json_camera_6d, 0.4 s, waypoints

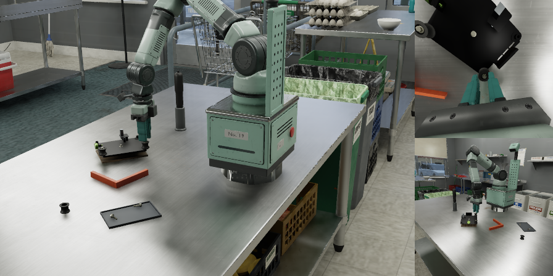R -218 -6 1858, 2 93 35, 32 -34 88, 22. Camera 713, -2 -94 -35
{"arm": {"position": [-0.218, -0.006, 1.858], "rotation": [-0.948, -0.095, 0.303, 0.317, -0.342, 0.885], "gripper": 0.022}}

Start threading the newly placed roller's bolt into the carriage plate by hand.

{"arm": {"position": [-0.219, -0.001, 1.861], "rotation": [-0.995, -0.017, 0.096, 0.096, -0.355, 0.930], "gripper": 0.022}}
